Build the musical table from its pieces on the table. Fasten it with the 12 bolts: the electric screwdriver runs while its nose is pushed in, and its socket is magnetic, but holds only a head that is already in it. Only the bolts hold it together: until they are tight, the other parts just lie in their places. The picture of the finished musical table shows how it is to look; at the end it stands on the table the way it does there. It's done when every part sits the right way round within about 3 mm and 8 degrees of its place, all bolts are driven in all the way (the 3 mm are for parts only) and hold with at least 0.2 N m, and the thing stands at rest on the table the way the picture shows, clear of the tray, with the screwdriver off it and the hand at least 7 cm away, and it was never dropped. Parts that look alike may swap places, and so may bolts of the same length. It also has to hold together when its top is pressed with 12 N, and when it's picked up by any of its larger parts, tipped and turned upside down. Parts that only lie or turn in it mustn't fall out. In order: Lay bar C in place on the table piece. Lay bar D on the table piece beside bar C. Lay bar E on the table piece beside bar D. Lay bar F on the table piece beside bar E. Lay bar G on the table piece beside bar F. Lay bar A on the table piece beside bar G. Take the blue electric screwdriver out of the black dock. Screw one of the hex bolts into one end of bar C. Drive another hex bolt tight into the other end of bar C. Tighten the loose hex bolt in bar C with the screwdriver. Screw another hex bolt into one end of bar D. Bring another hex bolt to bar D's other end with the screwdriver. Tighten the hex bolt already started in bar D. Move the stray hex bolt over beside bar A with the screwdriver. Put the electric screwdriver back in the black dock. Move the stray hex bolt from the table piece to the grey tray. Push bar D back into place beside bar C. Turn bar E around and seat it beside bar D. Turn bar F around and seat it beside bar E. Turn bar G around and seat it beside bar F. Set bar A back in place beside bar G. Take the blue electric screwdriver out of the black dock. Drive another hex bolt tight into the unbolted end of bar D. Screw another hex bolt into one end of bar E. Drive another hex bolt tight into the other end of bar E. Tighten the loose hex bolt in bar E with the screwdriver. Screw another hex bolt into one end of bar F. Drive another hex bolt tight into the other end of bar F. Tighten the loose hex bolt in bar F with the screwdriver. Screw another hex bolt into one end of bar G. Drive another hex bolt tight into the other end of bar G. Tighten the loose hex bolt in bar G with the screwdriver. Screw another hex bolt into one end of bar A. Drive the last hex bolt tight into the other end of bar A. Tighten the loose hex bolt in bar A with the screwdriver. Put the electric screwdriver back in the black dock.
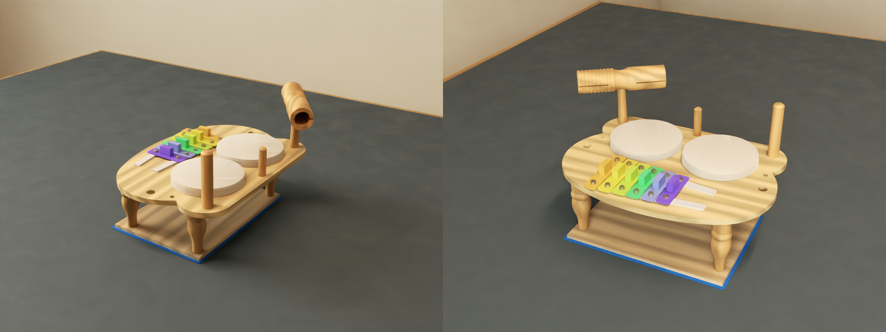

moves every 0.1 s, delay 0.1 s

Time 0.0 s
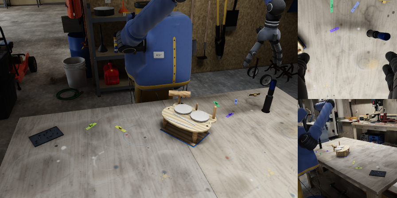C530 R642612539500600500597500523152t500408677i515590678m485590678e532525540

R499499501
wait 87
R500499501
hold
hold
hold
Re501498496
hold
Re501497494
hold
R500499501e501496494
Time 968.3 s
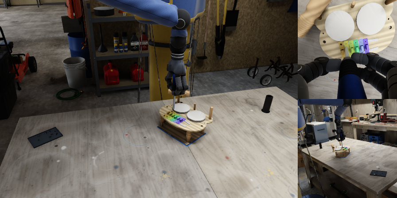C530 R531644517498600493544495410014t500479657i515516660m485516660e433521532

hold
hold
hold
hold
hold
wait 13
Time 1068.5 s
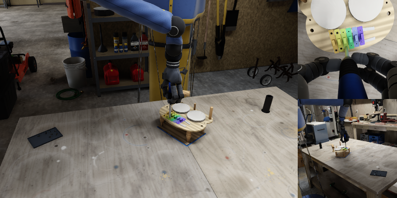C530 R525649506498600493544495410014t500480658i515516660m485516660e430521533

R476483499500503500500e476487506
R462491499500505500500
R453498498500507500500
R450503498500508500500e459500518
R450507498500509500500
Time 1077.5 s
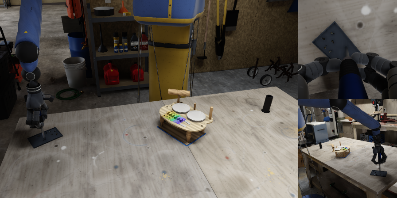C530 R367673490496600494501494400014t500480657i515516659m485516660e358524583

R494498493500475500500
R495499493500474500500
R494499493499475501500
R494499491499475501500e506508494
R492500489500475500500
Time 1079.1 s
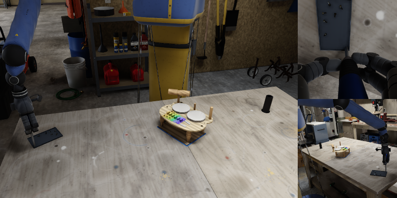C530 R359673478501600493563494423014t500480657i515516659m485516660e364524575

hold
R501498501
R501495502500503500500
R502491502500507500500
R503491503500513500500
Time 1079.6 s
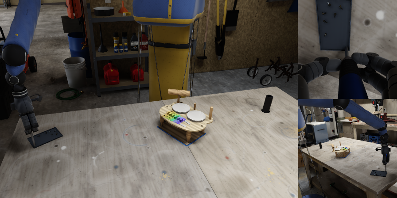C530 R359673478501600493562494422014t500480657i515516659m485516660e364524576

R504493503500519501500
R504496504500524501500
R503496503500526500500
R502496504500526500500
R503496504500526500500
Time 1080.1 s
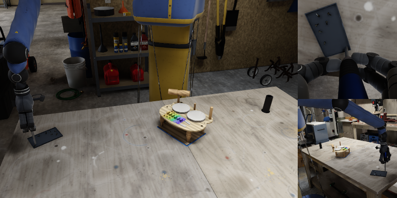C530 R360670480498600493529494404014t500480657i515516659m485516660e362526579

R503496503500526500500
R502496503500525500500
R502498504500525500500e504509497
R502498504500526500500
R502497503500526500500
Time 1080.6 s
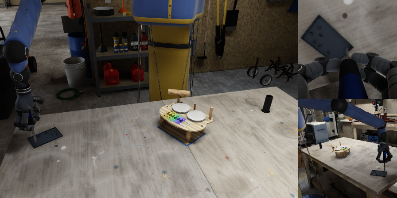C530 R360670481495600495480495402014t500480657i515516659m485516660e361530581

R502497503500526501500
R503498504500526501500
R502498503500526500500e506509496
R501497504499525499500
R500498504497524497500
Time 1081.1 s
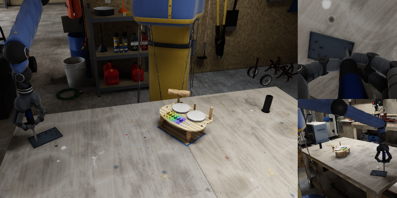C530 R361670483493600498431494427014t500480657i515516659m485516660e361535582

R497500510492522494500
R494500515487519491500
R495500519483518491500
R498501520481518491500e469512565
R501503519481517492500i500485492
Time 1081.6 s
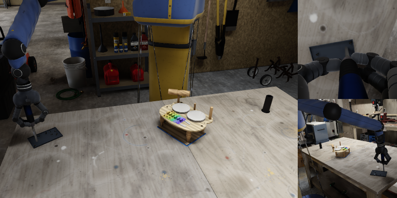C530 R359671488502598479408494461014t500480657i515516659m485516660e346540609

R503504517481516494500
R505505516483514496500
R506503513485512497500
R506503511487510497500
R506504511487509498500e498522536
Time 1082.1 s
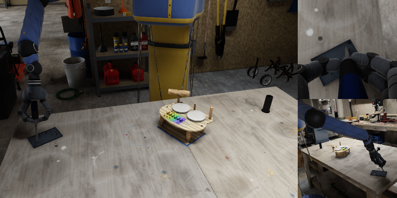C530 R360674496501587451401495490014t500480657i515516659m485516660e340546634

R507505511486510499500e501528537
R509506512486511500500
R511505510485512501500
R515509510483515502500
R516512511481517503500
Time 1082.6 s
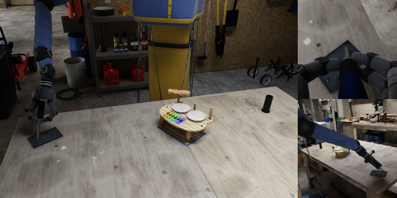C530 R362677500491575435401496510014t500480657i515516659m485516660e340556648

R515513510481516504500
R515514509482515505500
R515513507483515506500
R515512504485514507500
R513509502489511506500
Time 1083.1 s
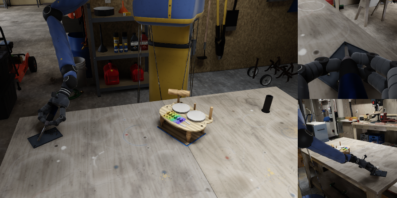C530 R369684504463548421409499542014t500480657i515516659m485516660e353581650

R510506501492508505500
hold
R504500501498502502500
hold
hold
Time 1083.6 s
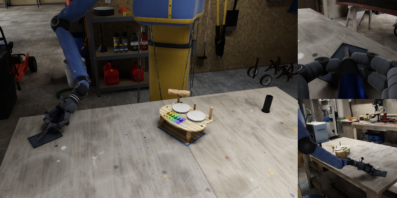C530 R371687504453539421414499550013t500480657i515516659m485516660e359589647

hold
hold
hold
R501498501
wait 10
R501497500
R499488499501499500500
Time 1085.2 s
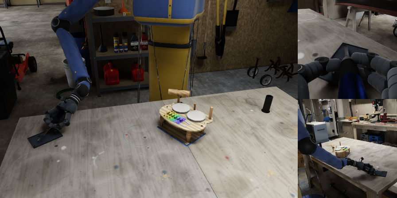C530 R372687504453538421414498551013t500480657i515516659m485516660e359589647

R497479498502498499500e488483503
R493478497506494497500
R490480497512488495500
R486482498515485494500
R486482498516484494500
